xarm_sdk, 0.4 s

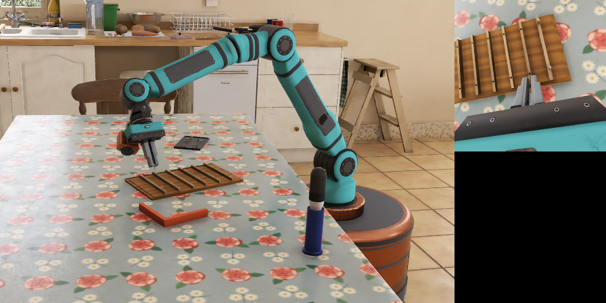R 942 -23 808, 8 54 -84, 99 -14 0, 6. Base. Camera 1953 1412 1395, -65 -70 -30, -74 67 3
arm.set_servo_cartesian([941.5, -22.6, 807.6, -179.9, -33.1, 81.8])
arm.set_gripper_position(48)
base.move(0.0, 0.0, 0.0)

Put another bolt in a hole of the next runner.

arm.set_servo_cartesian([944.3, -11.5, 803.2, -179.8, -33.1, 81.8])
base.move(-0.1, -0.1, 0.0)
